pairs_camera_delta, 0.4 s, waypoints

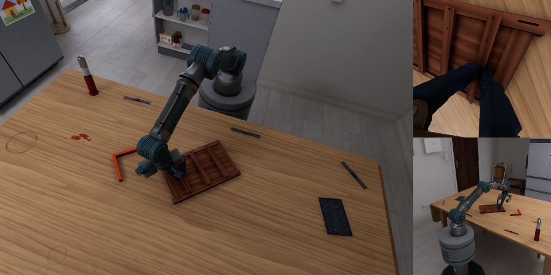R -118 150 962, 22 45 86, -86 52 -5, 12. Base. Camera 887, 9 -61 -79

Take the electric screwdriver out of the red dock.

position x=-2 y=+2 z=-14 rotation rx=-1.7 ry=-2.7 rz=+1.9 grip=+24
